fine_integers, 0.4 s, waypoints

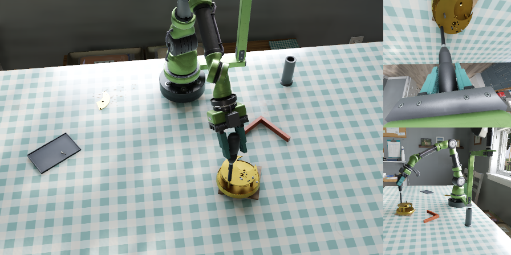R 483 98 980, 55 16 -82, -28 96 0, 39. Camera 1229 -98 1974, -64 7 -76, 11 99 0
48310,9758,97959,-3630,25127,1132,3915

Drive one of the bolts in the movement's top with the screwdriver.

48348,9768,97961,-3617,25112,1151,2915
